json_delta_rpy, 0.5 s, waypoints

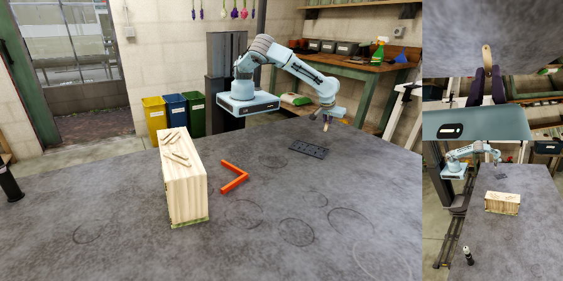R 567 174 72, -12 37 -92, -95 -32 0, 14. Base. Camera 1273 -738 521, -81 34 -48, 40 92 -2

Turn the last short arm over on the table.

{"arm": {"position": {"x": 4.0, "y": -11.9, "z": -12.3}, "rotation": {"roll": 24.8, "pitch": 8.0, "yaw": 13.2}, "grip": 0.16}, "base": {"forward": 0.0, "left": -0.4, "turn_left": 0.0}}
